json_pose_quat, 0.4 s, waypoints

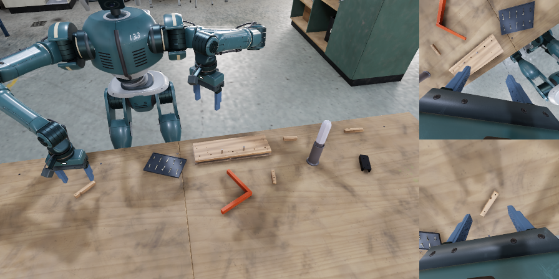R 498 -189 74, 1 0 -100, -8 -100 0, 80. L 391 290 261, 0 0 -100, -77 -64 0, 80. Base. Camera 1138 188 819, -70 10 -70, 16 99 -2
{"right": {"position": [0.498, -0.189, 0.074], "rotation": [0.002, -0.999, 0.038, -0.004], "gripper": 0.080}, "left": {"position": [0.391, 0.290, 0.261], "rotation": [0.001, -0.906, 0.423, 0.003], "gripper": 0.080}, "base": [0.000, 0.000, 0.000]}

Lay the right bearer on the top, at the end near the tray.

{"right": {"position": [0.498, -0.188, 0.068], "rotation": [-0.018, -0.993, 0.117, -0.029], "gripper": 0.051}, "left": {"position": [0.392, 0.290, 0.261]}}
